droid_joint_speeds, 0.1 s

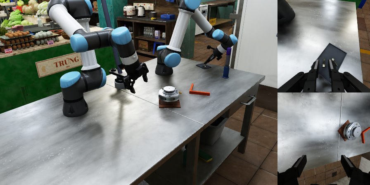R joints -9 -12 119 104 70 -9, 463 -264 231, -1 34 -94, 1 94 34, 85. L joints -59 18 117 103 118 -36, 272 738 55, -65 -17 -74, -26 97 0, 24. Camera 1184 -959 673, -65 62 -43, 70 71 -4

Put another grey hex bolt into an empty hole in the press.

[0.00, 0.00, 0.00, 0.00, 0.00, 0.00, 0.00, -0.01, 0.06, 0.02, 0.07, -0.04, 0.04, 0.77]
